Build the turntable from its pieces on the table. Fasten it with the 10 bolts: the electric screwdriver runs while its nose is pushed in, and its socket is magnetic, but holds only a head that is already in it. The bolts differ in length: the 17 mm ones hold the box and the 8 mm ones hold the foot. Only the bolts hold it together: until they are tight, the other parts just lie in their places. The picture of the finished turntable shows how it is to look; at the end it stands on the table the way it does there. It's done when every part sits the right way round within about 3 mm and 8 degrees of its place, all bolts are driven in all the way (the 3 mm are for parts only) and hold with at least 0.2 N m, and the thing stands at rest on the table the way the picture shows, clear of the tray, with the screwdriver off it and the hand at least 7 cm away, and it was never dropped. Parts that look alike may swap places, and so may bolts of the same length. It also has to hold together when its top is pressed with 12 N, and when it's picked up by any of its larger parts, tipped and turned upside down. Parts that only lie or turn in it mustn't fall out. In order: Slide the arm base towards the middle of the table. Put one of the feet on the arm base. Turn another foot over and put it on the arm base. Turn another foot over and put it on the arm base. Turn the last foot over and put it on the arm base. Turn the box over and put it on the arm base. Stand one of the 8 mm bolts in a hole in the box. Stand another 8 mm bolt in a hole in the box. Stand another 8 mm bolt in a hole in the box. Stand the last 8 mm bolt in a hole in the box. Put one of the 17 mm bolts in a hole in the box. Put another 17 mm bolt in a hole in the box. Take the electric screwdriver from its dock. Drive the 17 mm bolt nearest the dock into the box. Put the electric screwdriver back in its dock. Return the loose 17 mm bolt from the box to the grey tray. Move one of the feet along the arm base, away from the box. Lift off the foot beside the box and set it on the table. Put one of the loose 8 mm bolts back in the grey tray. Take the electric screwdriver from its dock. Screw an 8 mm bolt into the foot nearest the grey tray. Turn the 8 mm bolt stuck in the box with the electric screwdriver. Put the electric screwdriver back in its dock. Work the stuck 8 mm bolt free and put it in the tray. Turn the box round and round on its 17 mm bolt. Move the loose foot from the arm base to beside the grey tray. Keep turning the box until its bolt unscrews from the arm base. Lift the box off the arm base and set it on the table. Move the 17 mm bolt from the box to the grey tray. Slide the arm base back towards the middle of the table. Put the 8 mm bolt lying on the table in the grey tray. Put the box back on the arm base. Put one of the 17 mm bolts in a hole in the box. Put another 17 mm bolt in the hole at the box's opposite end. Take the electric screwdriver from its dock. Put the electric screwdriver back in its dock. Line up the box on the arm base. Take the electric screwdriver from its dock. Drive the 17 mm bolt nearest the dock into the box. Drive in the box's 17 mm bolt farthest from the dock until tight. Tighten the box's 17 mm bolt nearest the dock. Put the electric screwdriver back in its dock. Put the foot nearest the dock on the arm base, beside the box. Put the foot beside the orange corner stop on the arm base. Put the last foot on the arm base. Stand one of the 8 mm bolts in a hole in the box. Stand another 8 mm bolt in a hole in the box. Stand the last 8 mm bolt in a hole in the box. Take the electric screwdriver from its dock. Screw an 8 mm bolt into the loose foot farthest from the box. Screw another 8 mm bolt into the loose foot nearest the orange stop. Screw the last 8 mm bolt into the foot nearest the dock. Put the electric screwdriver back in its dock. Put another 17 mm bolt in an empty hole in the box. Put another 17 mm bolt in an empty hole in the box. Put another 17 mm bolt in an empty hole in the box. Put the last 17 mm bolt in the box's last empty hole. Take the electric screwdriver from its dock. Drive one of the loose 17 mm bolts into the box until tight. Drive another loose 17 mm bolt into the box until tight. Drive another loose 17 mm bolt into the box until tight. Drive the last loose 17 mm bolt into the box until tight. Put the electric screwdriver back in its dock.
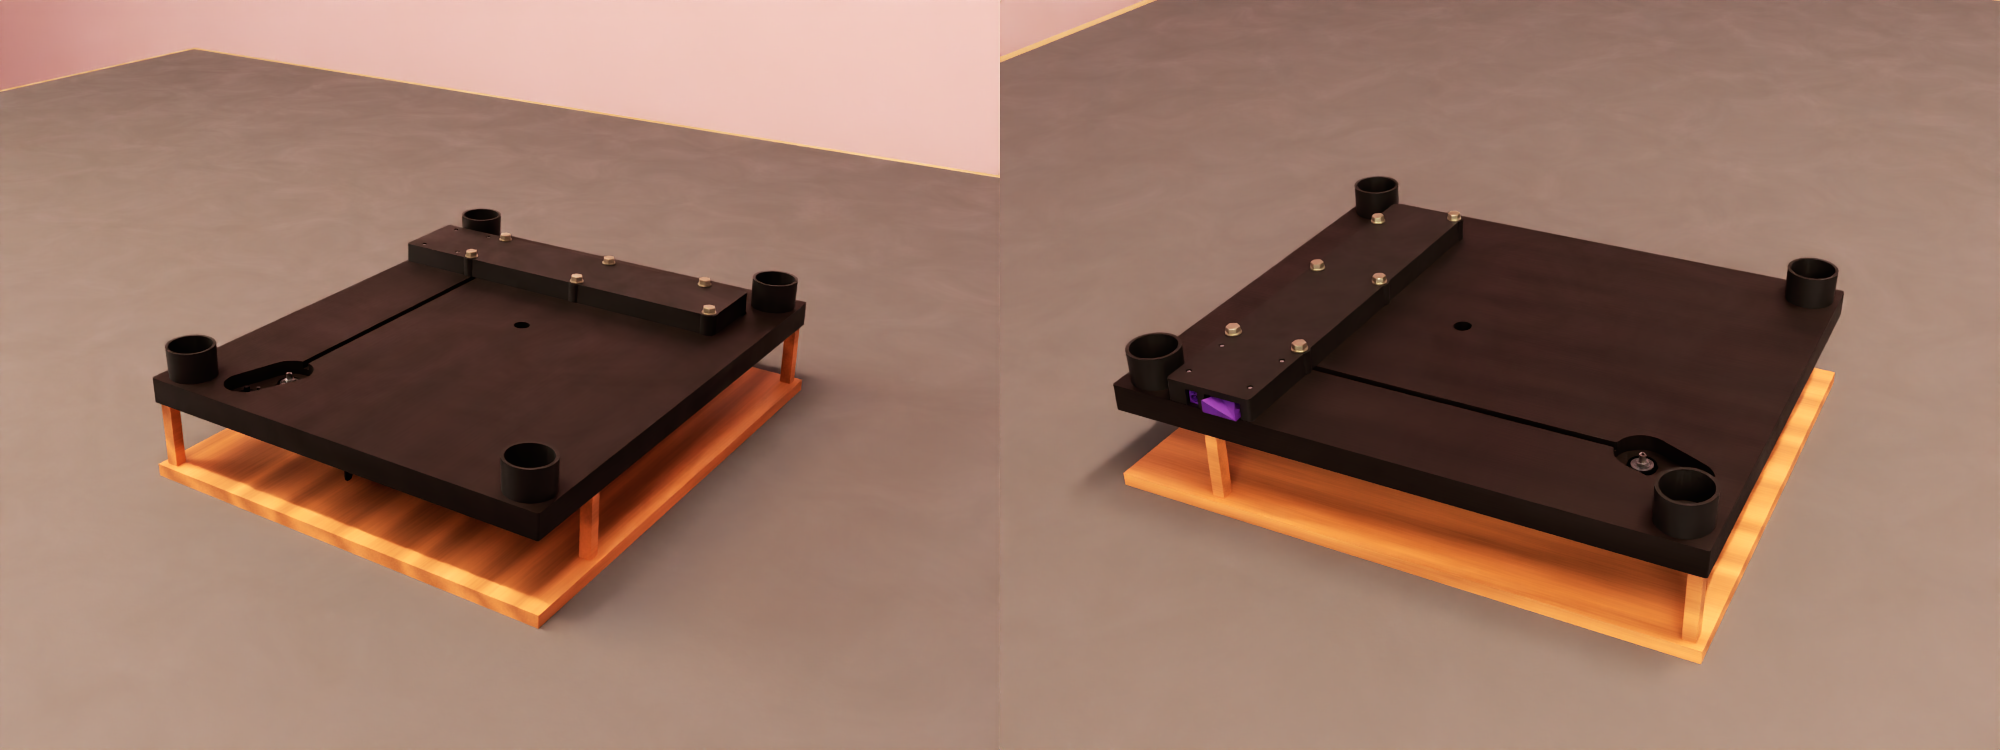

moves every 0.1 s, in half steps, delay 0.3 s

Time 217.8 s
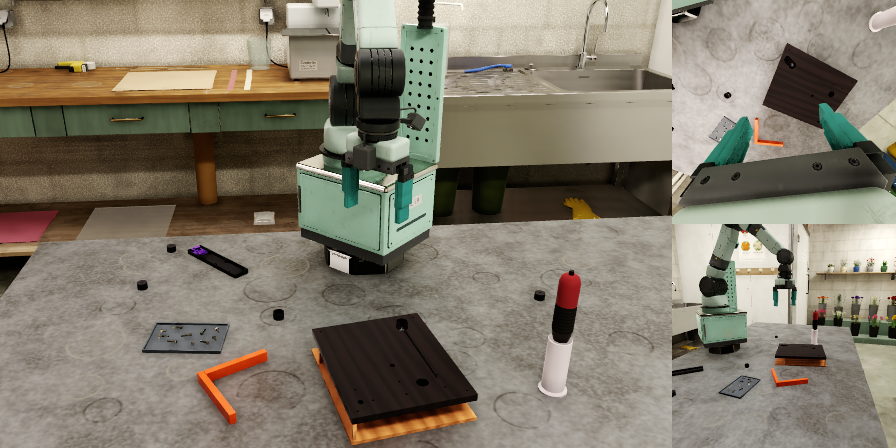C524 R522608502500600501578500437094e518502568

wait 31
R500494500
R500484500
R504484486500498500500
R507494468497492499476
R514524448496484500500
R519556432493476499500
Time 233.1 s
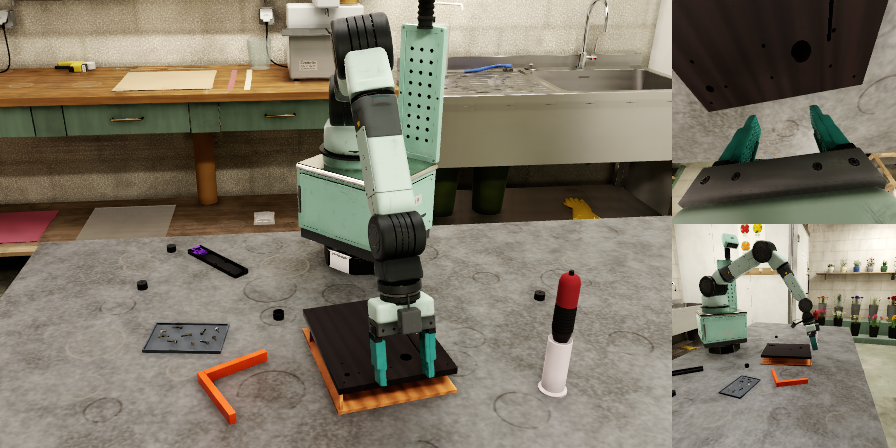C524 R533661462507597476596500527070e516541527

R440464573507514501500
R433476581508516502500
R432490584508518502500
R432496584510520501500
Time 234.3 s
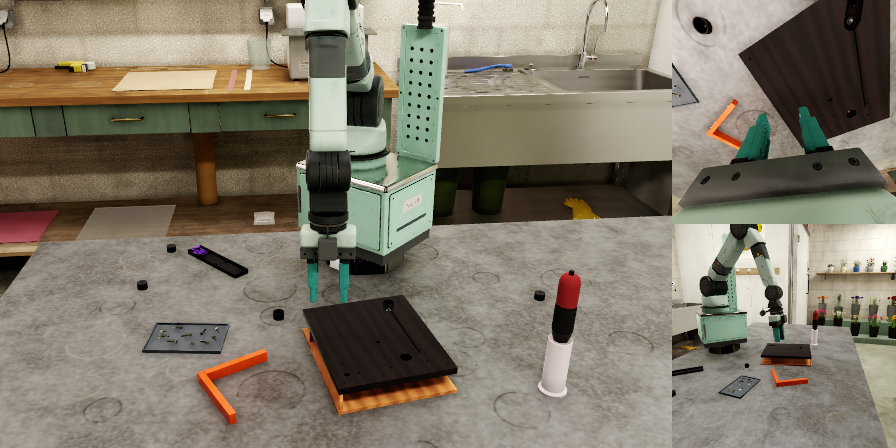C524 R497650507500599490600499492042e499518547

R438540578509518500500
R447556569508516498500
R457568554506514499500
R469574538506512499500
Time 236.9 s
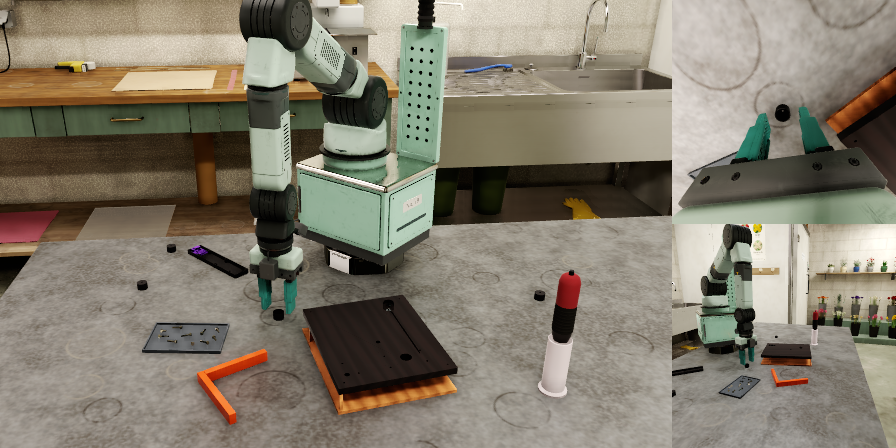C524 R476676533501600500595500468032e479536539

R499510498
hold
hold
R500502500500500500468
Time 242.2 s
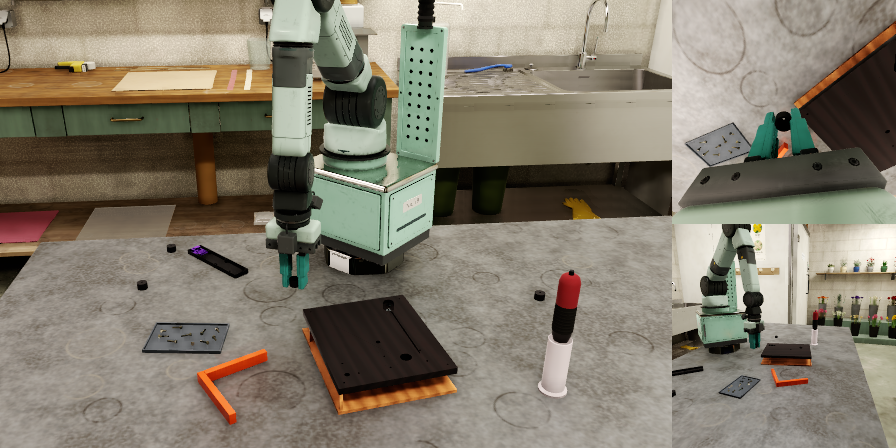C524 R492653522500600501598500478022e494518548

R591494433500484500500
R592496432500484500500
R591496433500484500500
R592498435499484498500
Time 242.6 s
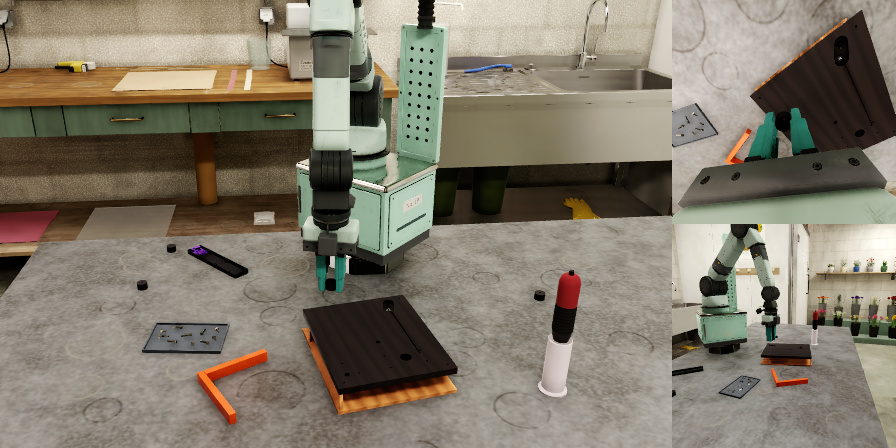C524 R508651510500600501599500487022e508519545

R592500435499484498500
R588504437500486500500
R590508436500486500500
R588514437500488500500
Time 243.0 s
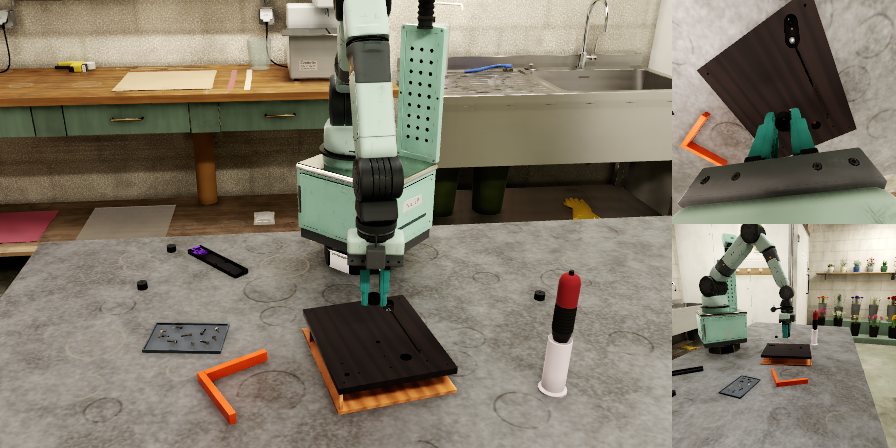C524 R527650496500600501600500499022e518523540

R586526438499490498500
R577542445497492499500
R554552461497494499500
R531552478500494500500
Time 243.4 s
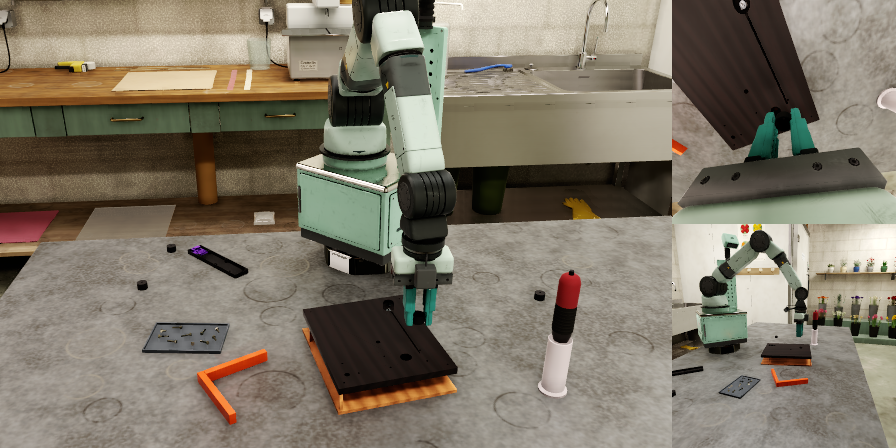C524 R547654482500600501600500508022e528533533

R510540490
R503520498
hold
hold
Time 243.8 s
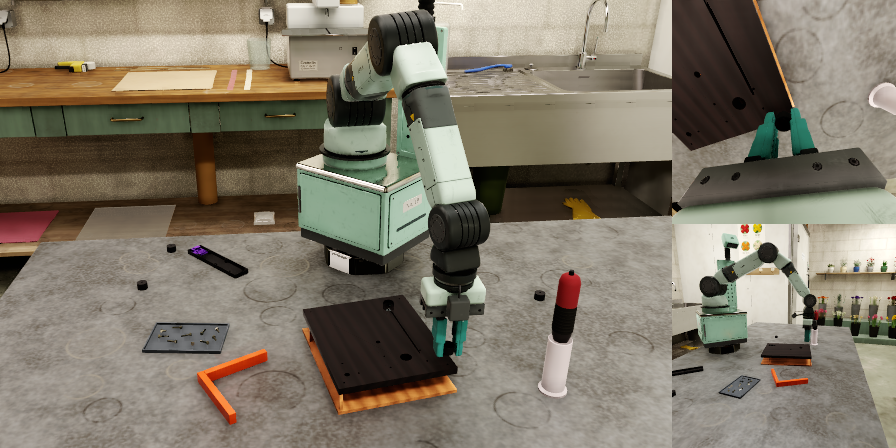C524 R553664477500600501599500511022e533544528

hold
hold
hold
hold
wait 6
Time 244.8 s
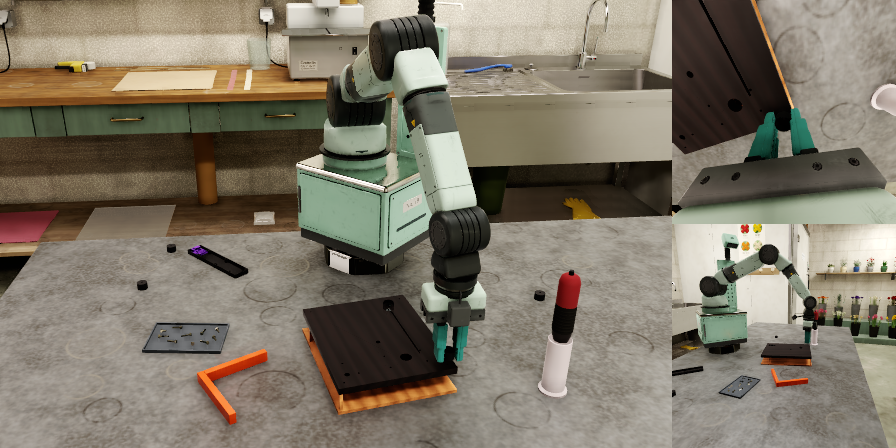C524 R553664477500600501599500511022e533544528

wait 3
R499504498
R501512497500502500500
R501518497
R500516500
R500512500
R500508500
R500506500
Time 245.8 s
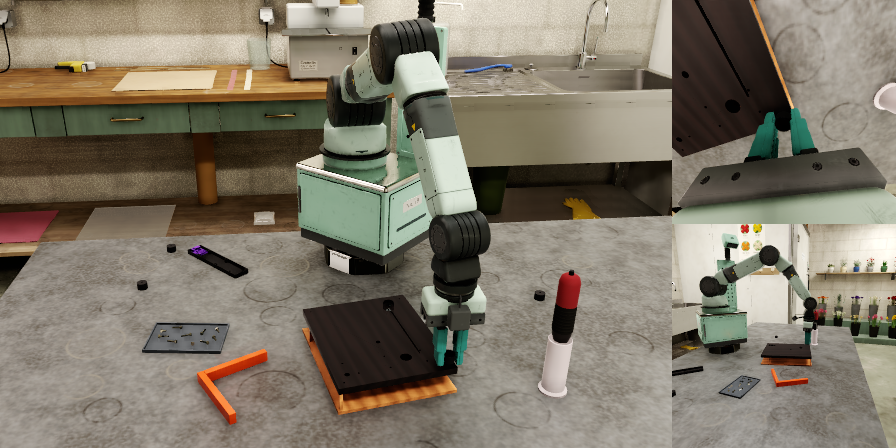C524 R553666477500600501599500510022e534546527

hold
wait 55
R500504500500500500500
hold
hold
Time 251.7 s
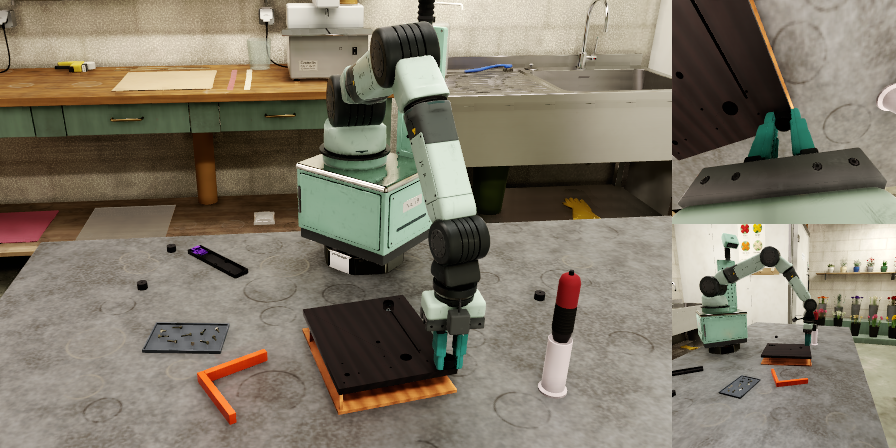C524 R553667477500600501599500510022e534547526

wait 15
R498502501500500500514
R498500501500500500507
hold
hold
hold
R502498499
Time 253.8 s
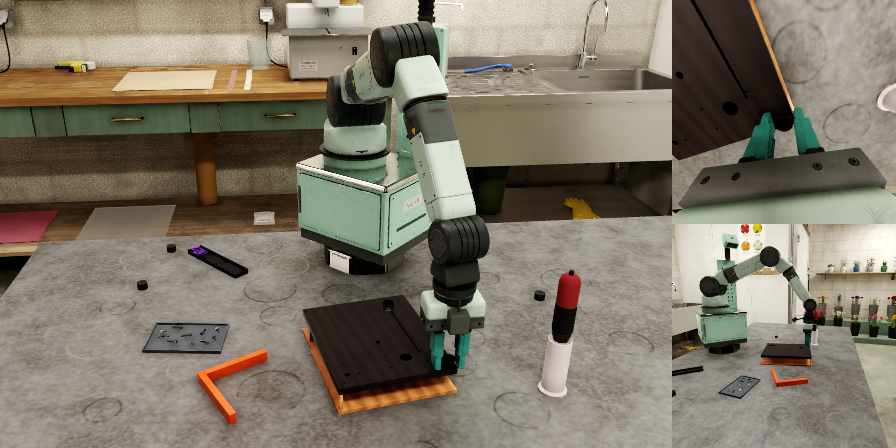C524 R553667477500600501599500510029e534547526

R502494499
R500486500
R502478503
R512470514499496503500
R526468529497488506514
R543480552494476510500
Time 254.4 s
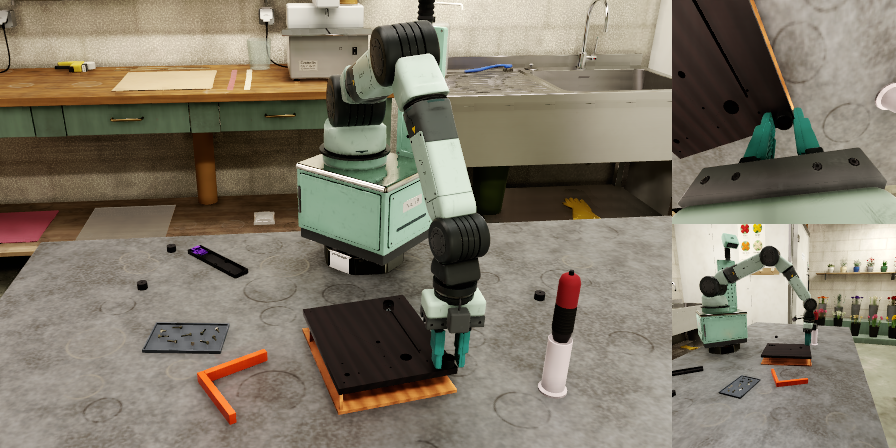C524 R553665477500600501599500510029e533545527

R559496572491466512500
R566506585492458514500
R569508585492452511500
R569510585495446507500
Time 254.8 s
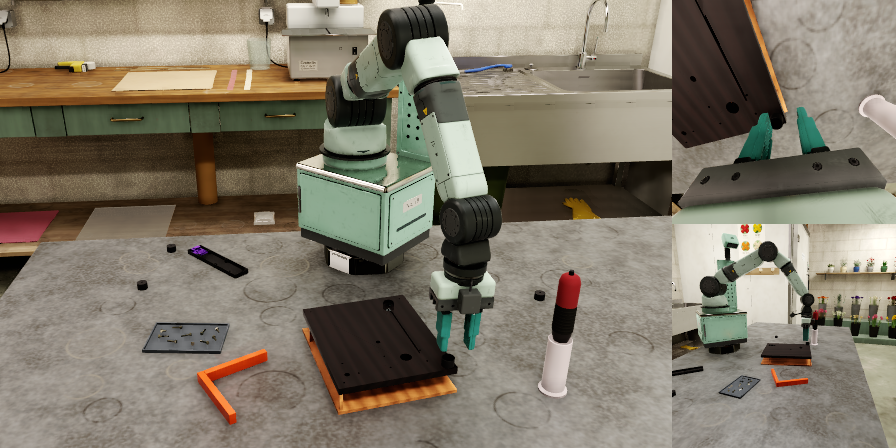C524 R559661485495600498597505522043e543538534

R571510589497442504500
R569508585501440497500
R572508588503436489500
R570510587504436482500
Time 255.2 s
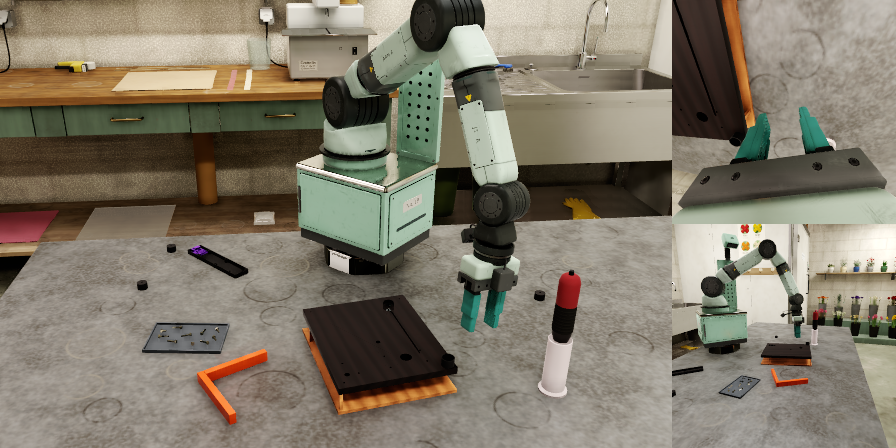C524 R573662502491599490583513554043e557533544

R570510587502436476500
R572508591502436467500
R571506589501440461500
R570508587501444456500
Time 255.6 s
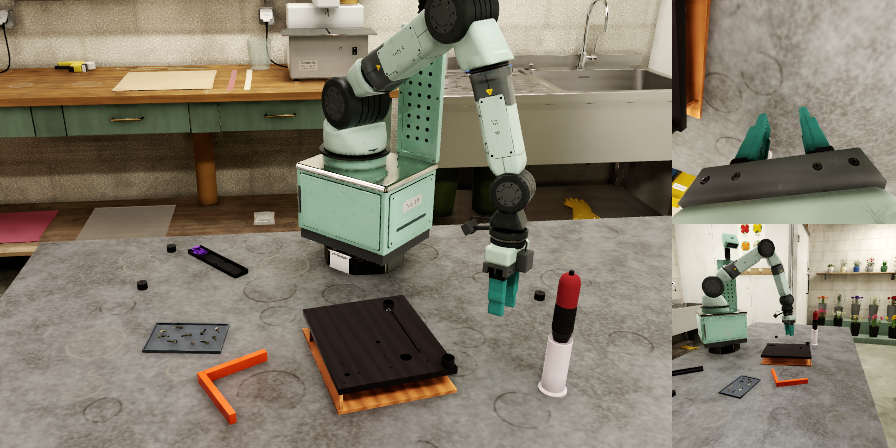C524 R587664520505599489552507585043e560531548

R570510587500448454500e516524491
R564512581497458458500
R559516577497466463500
R542524550499480473500
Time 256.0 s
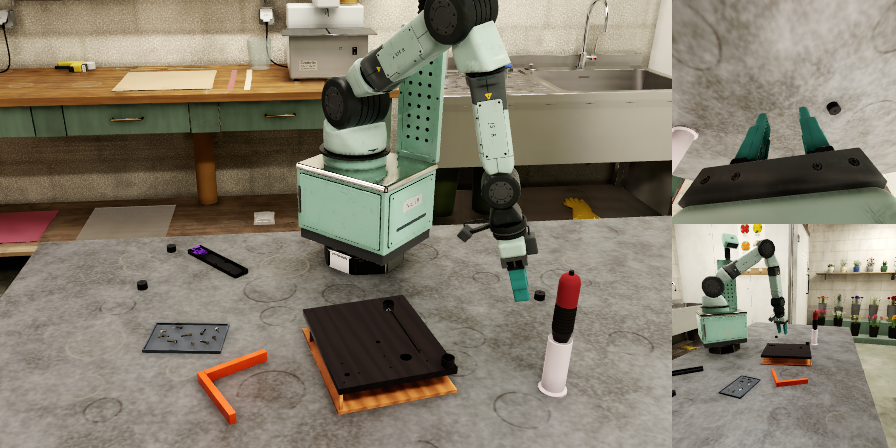C524 R604666540538592499508498600043e561533547

R523530528498488485500
R509524511
R504510503501498497500
hold
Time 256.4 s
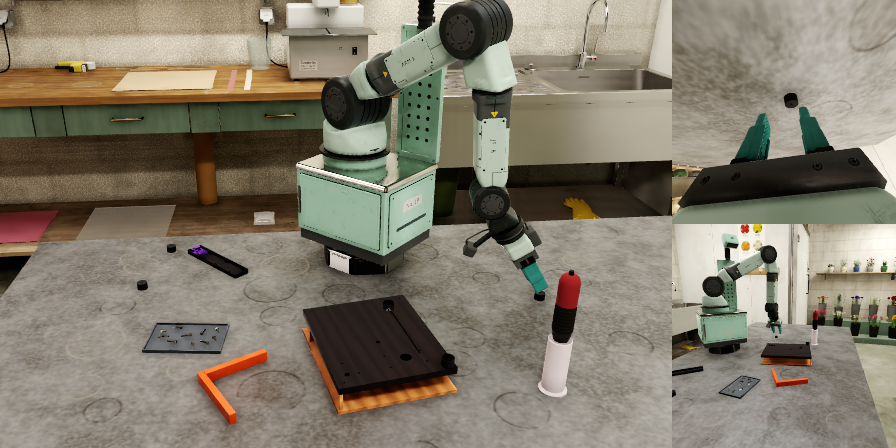C524 R613670552555583506491499600043e569541547

hold
hold
hold
hold
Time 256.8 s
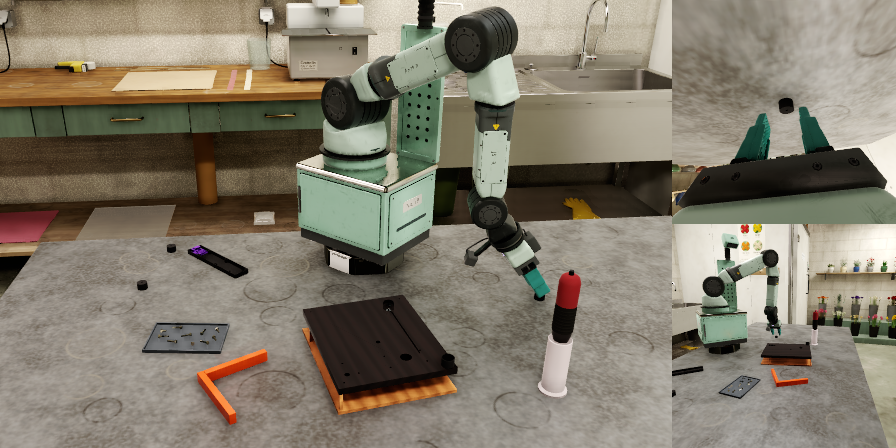C524 R613672552556582507489499599043e569543546

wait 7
R501502502500500500490
R506512506
R509524511
R508526509
R503524505
R500516500
R500510500
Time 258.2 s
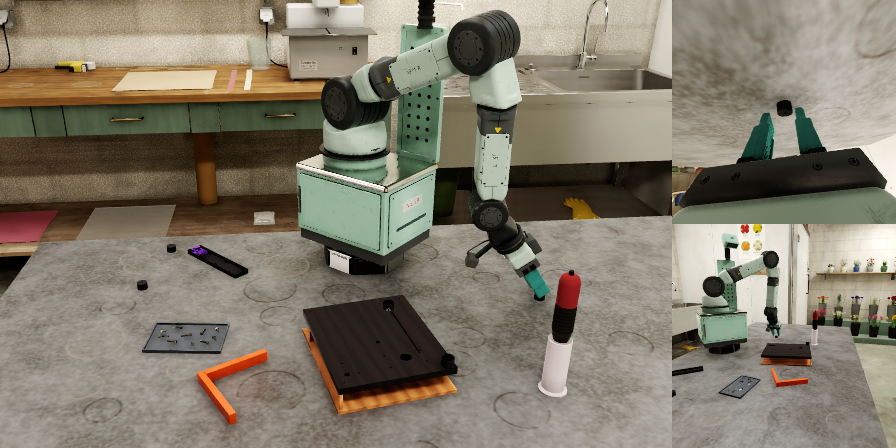C524 R615676554556582507489499599033e572547547

hold
hold
R500504500500500500468
hold
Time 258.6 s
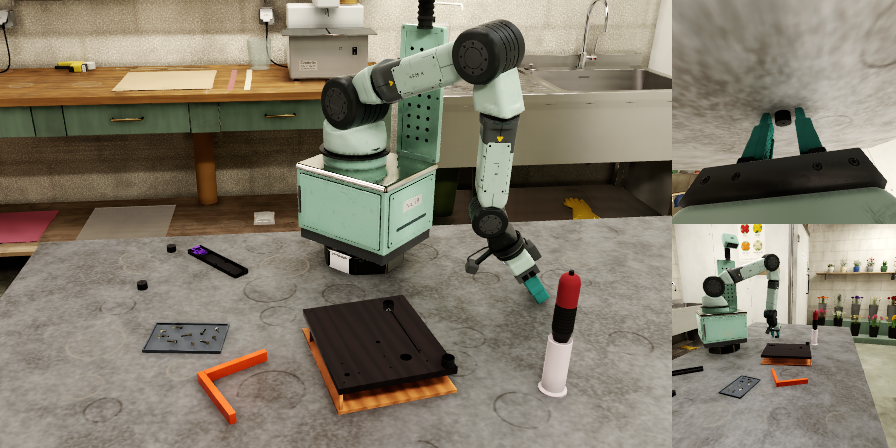C524 R615678554556582507489499599032e573549546

hold
hold
hold
hold
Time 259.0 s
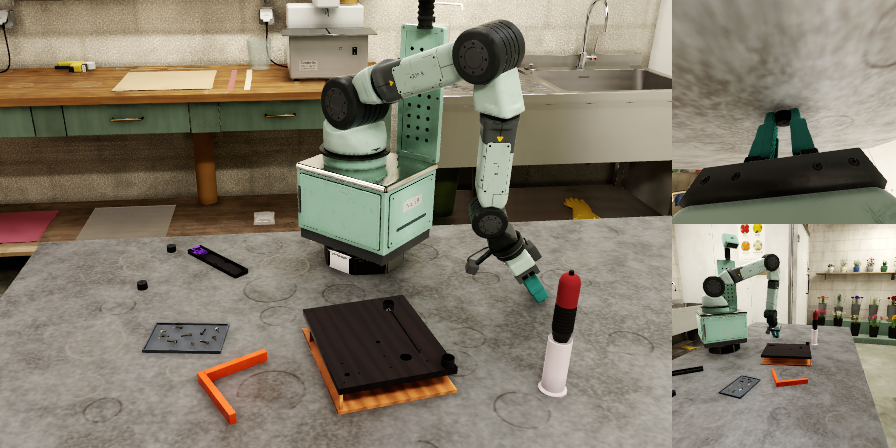C524 R615678554557582506489500599021e573549546

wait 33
Re508502507
Re519500517
Re525500525
R499500503e521496525
R499490503
R496478500498500505500
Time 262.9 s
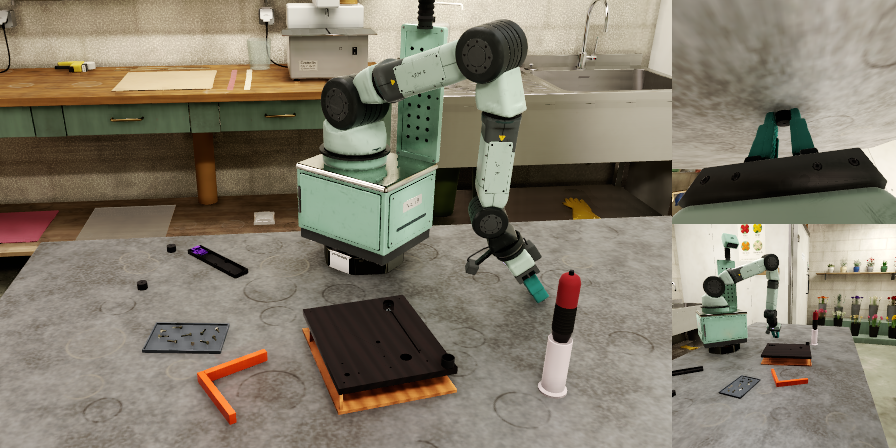C524 R615678554557582506489500599021e576548549

R483470498492502518500
R467472498487502535500
R454482496481500552500
R447492495478500563500
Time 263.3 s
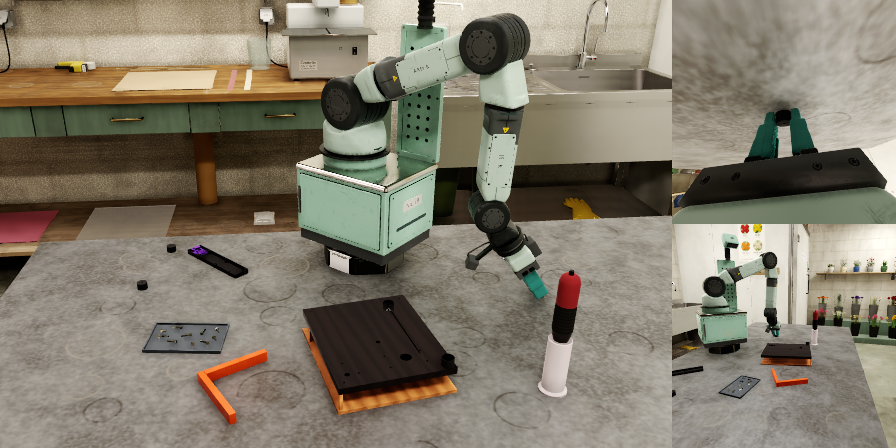C524 R612673554549587503489502599021e577543554

R448498497479500569500
R451500495482502570500
R454500496485502571500
R454500496489500570500
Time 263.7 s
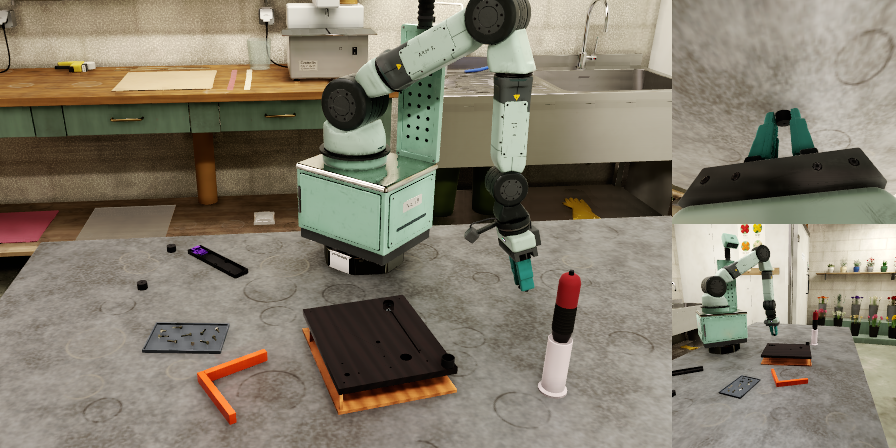C524 R603672553514599492487510599021e582534570

R455500498492500571500e535552501
R453500499494500570500e536570491
R451500498495502572500
R445504496498502570500e536596482
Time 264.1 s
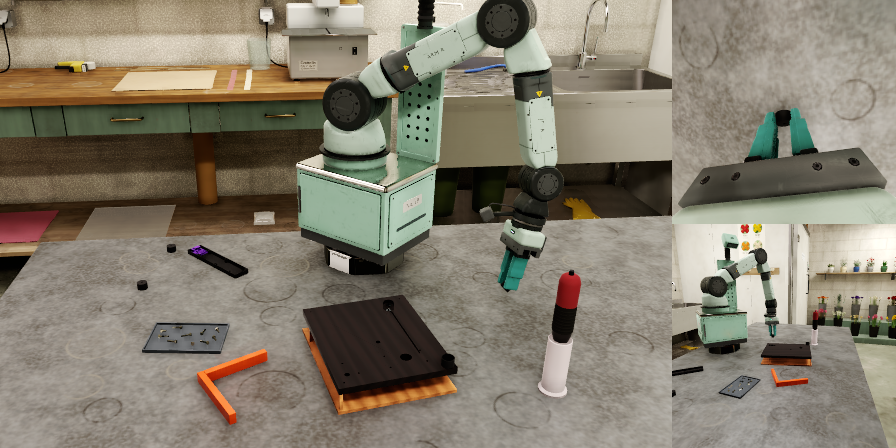C524 R594672552466593484482510598021e589541574

R442510496501504564500
R447518495502504549500
R467526498501502527500
R486526499
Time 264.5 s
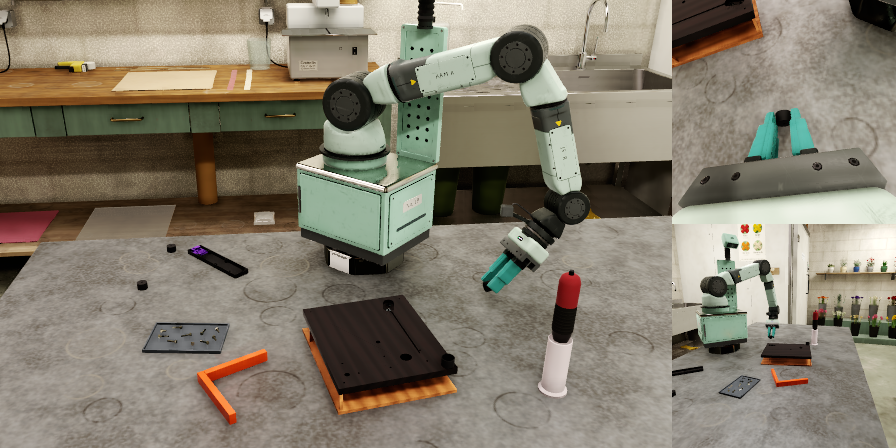C524 R583672552427566484480502598021e596558571

R495516498
hold
R500500500
hold
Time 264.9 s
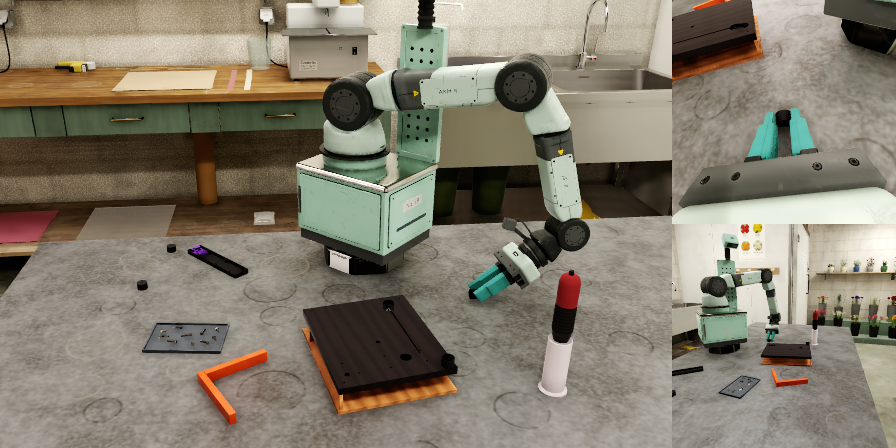C524 R579676552419557485481499598021e598567571

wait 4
R500500500500500500514
R500500500500500500513
hold
hold
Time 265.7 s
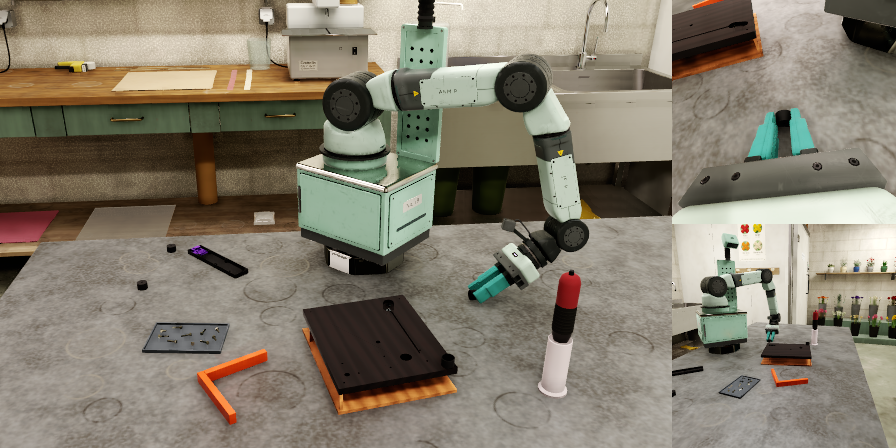C524 R579676552419557485481500598021e598567571

R500500500501500497500
R500498500504500479500
R499496498509500458500
R499494498512500443500
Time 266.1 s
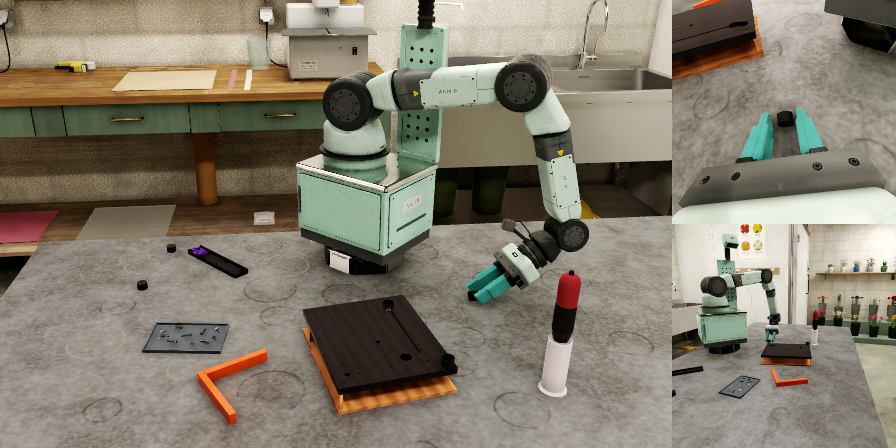C524 R578677552420559485481499598034e597567571

R499494498512500436500
R497494499512500431500
R497496499515500432500
R498498501514500435500
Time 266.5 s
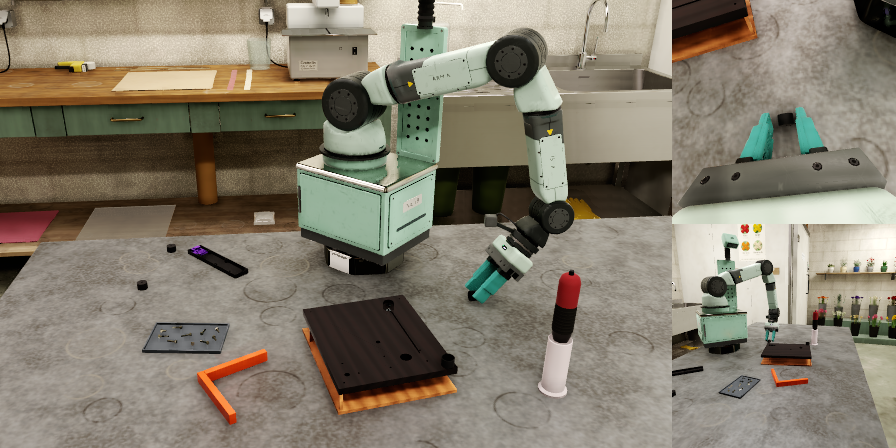C524 R578676551451586490480500598034e588549565

R498498501513500438500
R498498501513500438500
R500498500513500438500
R500500500514500435500
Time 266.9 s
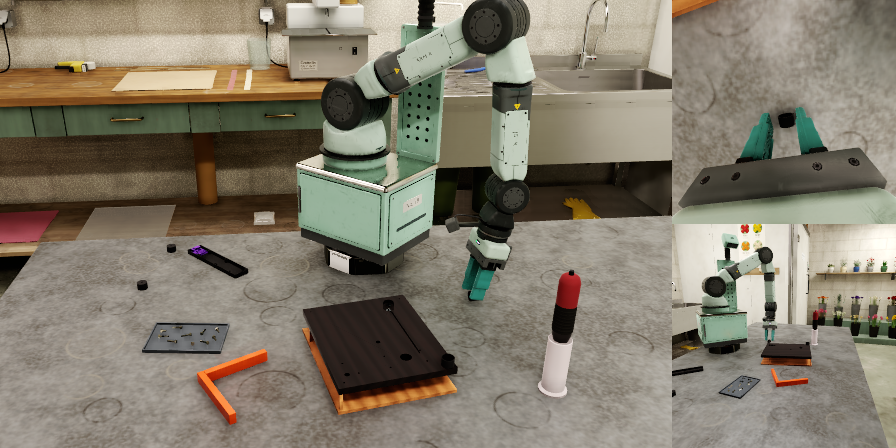C524 R577675551488599498480500598034e577536559

R500502500514500435500
R499502498511502439500
R502502499511500446500
R500502500507500464500
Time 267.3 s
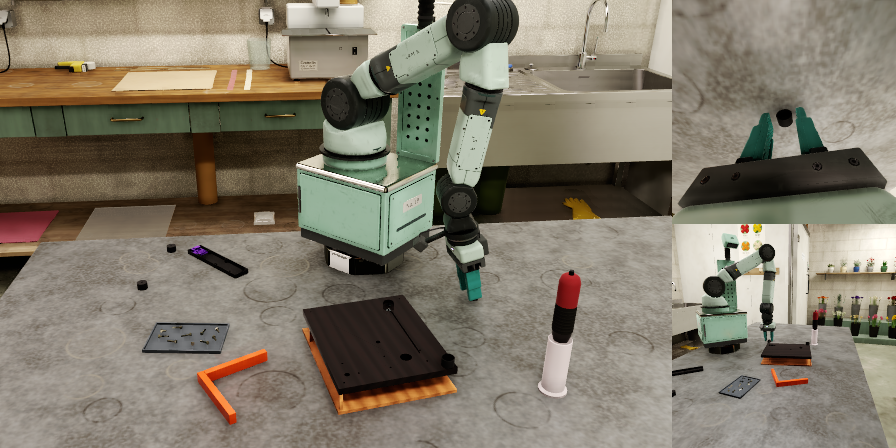C524 R577675551537592508480499598034e567539547

hold
hold
hold
hold
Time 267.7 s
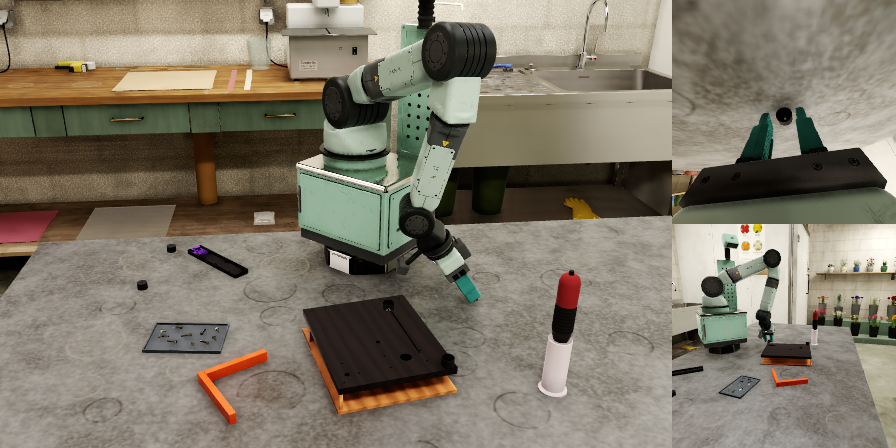C524 R577676551556582512480500598034e558547535

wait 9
R500500500500500500503
R501506502500502500500
R501512502500504500500
R501512502500504500495
R500508500
hold
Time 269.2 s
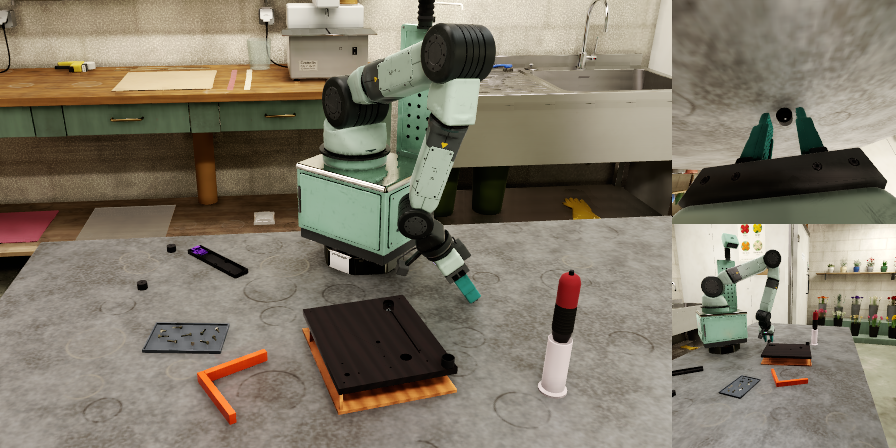C524 R577677552556582511481499598037e558549535

hold
R500500500500500500468
hold
hold
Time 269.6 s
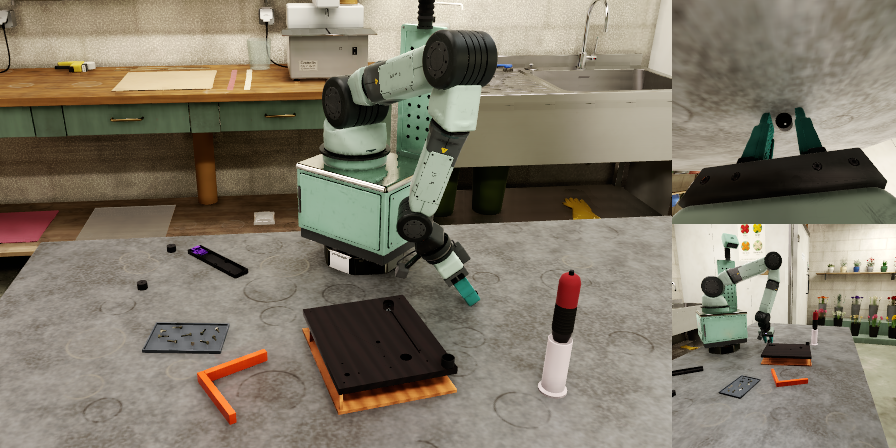C524 R577678552556582510483500598032e558550535

hold
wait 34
R500494500
R500484500
R492470493499498503500
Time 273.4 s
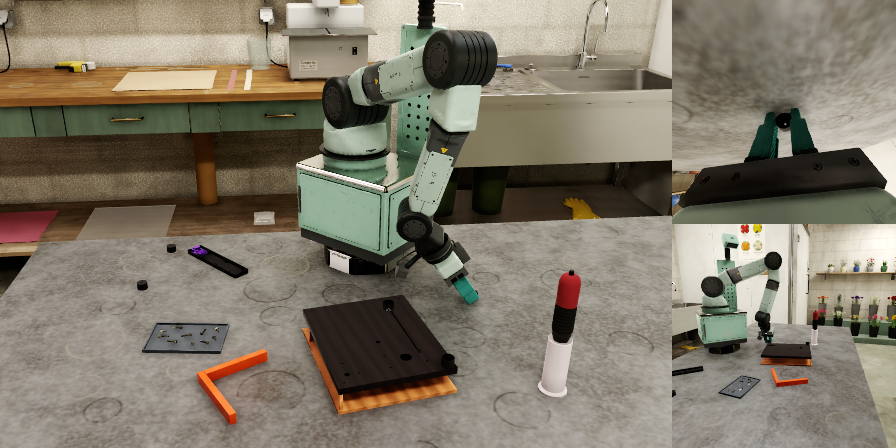C524 R577678552556582510483500598021e558550535

R479458487497498506500
R454456475491498521500e488430536
R429462464486498536500
R423468461483496551500
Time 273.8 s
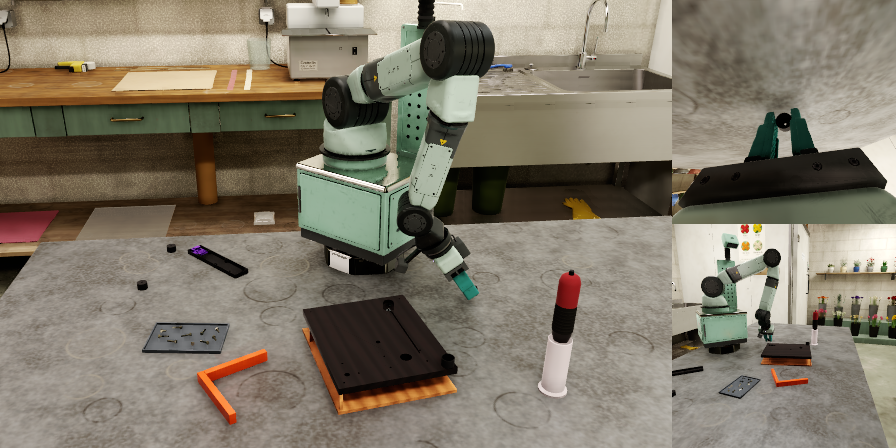C524 R574671550553584509482501598021e556543537

R428474465481496564500
R438478471480498571500
R443478472481498573500
R449480474483498572500
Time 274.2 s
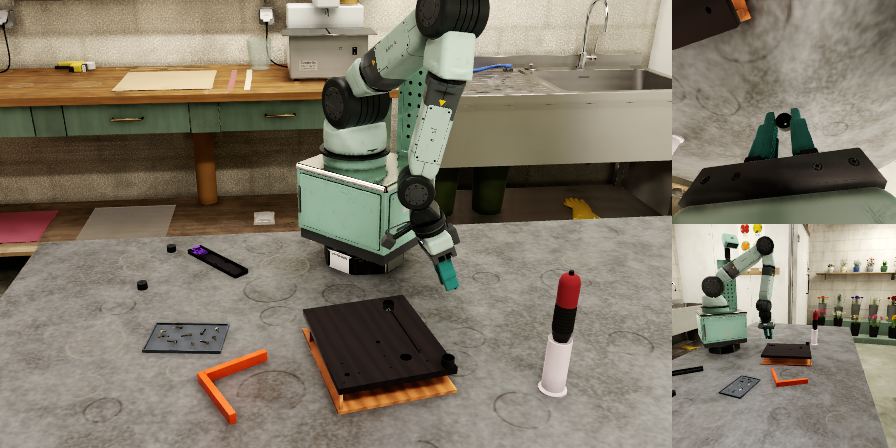C524 R559665542518598499478505597021e557528549

R451482475483498572500
R452484476482498574500
R453484478484500573500
R452486476486500572500
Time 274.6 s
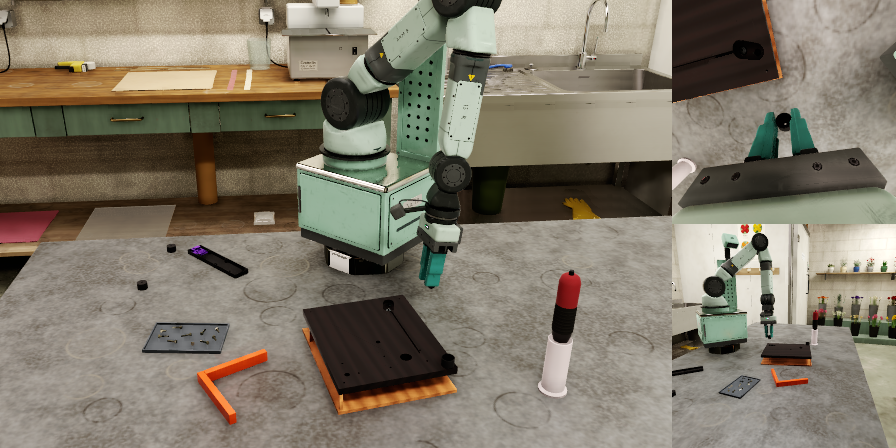C524 R549661538474596488474505596021e567525561

R450490476487500571500
R456504479490500556500
R473520488493500536500
R488520495
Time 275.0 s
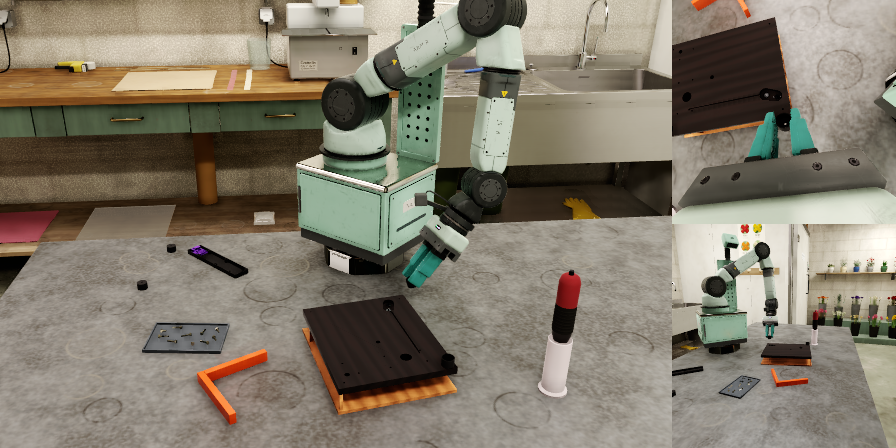C524 R539658533431570479472501596021e581538564

R495512498498500505500
hold
R500500500
hold
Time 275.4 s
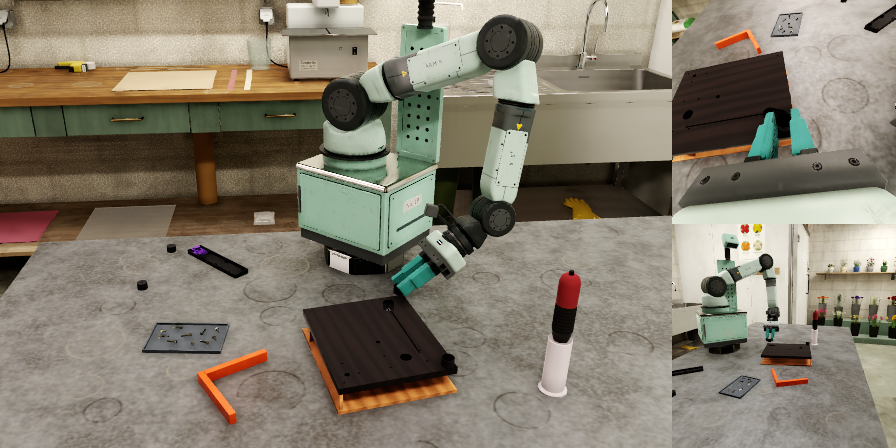C524 R536661531421557477472500596021e587548563

hold
hold
hold
hold
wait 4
